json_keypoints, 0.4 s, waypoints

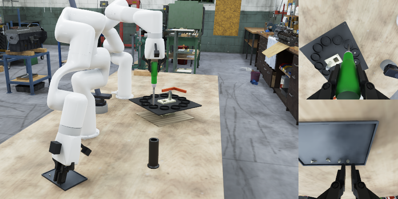R 154 -764 41, -15 -27 -95, 87 -49 0, 12. L 347 -93 305, 1 -2 -100, -95 -30 -1, 34. Camera 630 -1581 596, -19 94 -29, 98 21 2
{"right": {"points": [171.4, -731.5, 155.1, 139.7, -756.3, 40.9, 167.4, -771.7, 40.9]}, "left": {"points": [345.9, -90.6, 424.9, 321.4, -100.8, 304.7, 373.2, -84.6, 305.1]}}

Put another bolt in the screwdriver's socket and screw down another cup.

{"right": {"points": [170.3, -731.4, 155.9, 139.1, -756.2, 41.6, 166.9, -771.5, 41.7]}, "left": {"points": [345.5, -88.7, 418.9, 337.4, -93.7, 298.8, 356.5, -87.8, 299.0]}}
